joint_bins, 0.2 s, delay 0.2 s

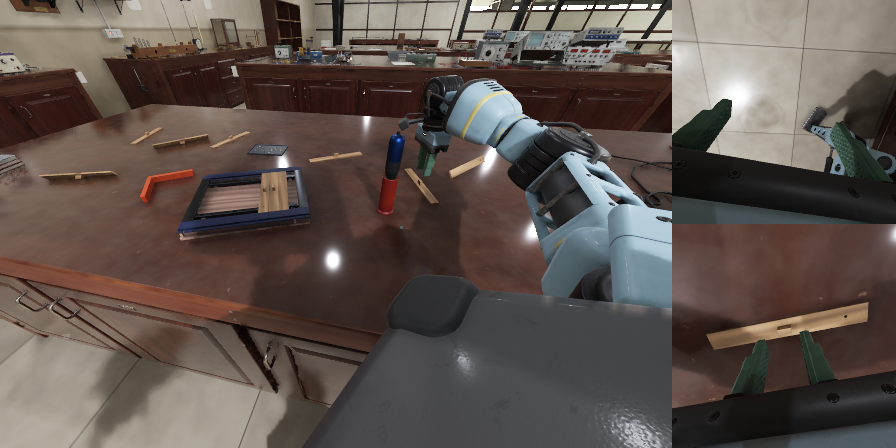R joints 118 80 -66 58 -100 102 107, 439 -724 59, -2 0 -100, 76 -65 -1, 35. L joints 64 135 -60 133 110 -49 22, 245 525 8, 0 0 -100, 34 -94 0, 110. Torso joints 236. Base. Head -49 41. Camera 221 -64 383, 50 -57 -65, -75 -66 0

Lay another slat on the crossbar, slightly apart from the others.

123 129 127 129 132 123 129 82 128 128 128 128 128 128 128 255 128 128 128 128 128 128
